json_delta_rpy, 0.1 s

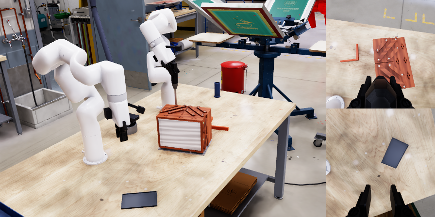R 400 -450 289, 0 0 -100, 88 -47 0, 34. L 302 66 397, 52 8 -85, 16 -99 0, 32. Camera 1299 -1315 907, -57 73 -39, 80 59 -7

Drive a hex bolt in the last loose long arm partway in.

{"left": {"grip": 0.00}}
